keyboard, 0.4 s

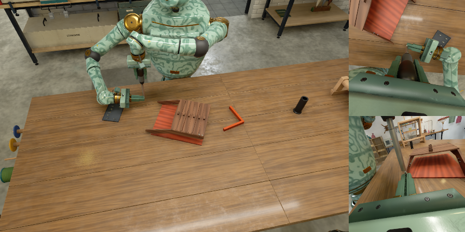R -180 991 962, 99 9 7, 7 0 -100, 2. L -171 829 964, 0 100 1, -100 0 -7, 34. Base. Camera 1068, 0 77 64, 100 0 0

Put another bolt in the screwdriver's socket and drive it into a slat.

R> z3 L> d1 f11 s2 x34
